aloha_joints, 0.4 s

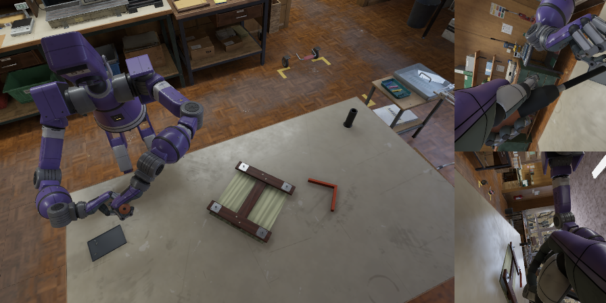R joints 67 31 -26 89 110 -76 -112, 532 -49 166, 42 67 -61, -61 71 35, 0, tips 17 40 106, 19 53 108, 7 44 64, -10 42 57. L joints 117 29 -77 78 99 -42 -62, 667 -19 280, 61 -19 -77, 10 98 -17, 0, tips 65 -96 79, 21 -30 72, 5 -26 64, -11 -25 57. Torso joints 383. Base. Camera 1136 202 1119, -58 19 -79, 37 93 -5
[2.033, 0.498, -1.350, 1.369, 1.722, -0.742, -1.081, 0.00, 0.065, -0.096, 0.079, 0.021, -0.030, 0.072, 0.005, -0.026, 0.064, -0.011, -0.025, 0.057, 1.165, 0.537, -0.455, 1.550, 1.912, -1.333, -1.947, 0.00, 0.017, 0.040, 0.106, 0.019, 0.053, 0.108, 0.007, 0.044, 0.064, -0.010, 0.042, 0.057, 0.383, 0.000, 0.000, 0.000]

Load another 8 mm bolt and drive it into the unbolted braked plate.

[2.033, 0.498, -1.353, 1.379, 1.716, -0.740, -1.068, 0.00, 0.064, -0.096, 0.080, 0.021, -0.030, 0.069, 0.006, -0.029, 0.061, -0.012, -0.027, 0.053, 1.180, 0.513, -0.453, 1.505, 1.938, -1.385, -2.036, 0.00, 0.018, 0.042, 0.106, 0.020, 0.049, 0.105, 0.007, 0.044, 0.065, -0.010, 0.042, 0.057, 0.383, 0.000, 0.000, 0.000]
